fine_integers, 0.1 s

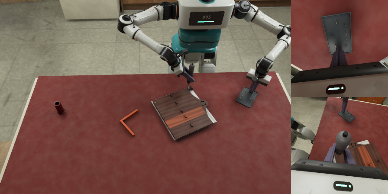R 425 -91 152, -1 64 -77, 100 0 -1, 31. L 426 316 16, -4 3 -100, -58 -81 0, 2. Base. Camera 1405 -359 1235, -61 -1 -79, 0 100 -2
42464,-9135,15164,-18159,-18145,-6530,3099,42629,31573,1559,-29742,9599,769,209,0,0,0

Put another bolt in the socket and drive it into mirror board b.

42465,-9135,15064,-18161,-18148,-6529,33,42631,31572,1859,-29741,9593,799,388,0,2,2
